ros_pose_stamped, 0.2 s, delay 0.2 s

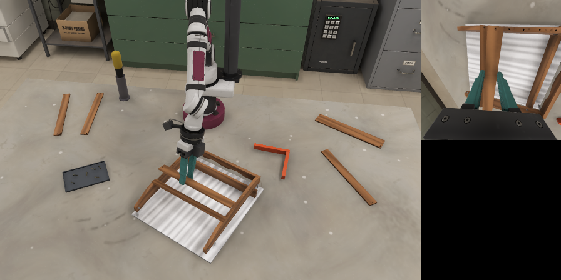R 446 13 128, 25 -10 -96, -85 45 -27, 28. Camera 1177 185 997, -72 -10 -69, -13 99 0
pose: {position: {x: 0.4458, y: 0.0132, z: 0.1283}, orientation: {x: -0.512, y: 0.848, z: -0.110, w: 0.080}}
gripper: {position: 0.0280}

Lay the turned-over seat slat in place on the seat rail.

pose: {position: {x: 0.4479, y: 0.0046, z: 0.1031}, orientation: {x: -0.524, y: 0.840, z: -0.119, w: 0.076}}
gripper: {position: 0.0002}
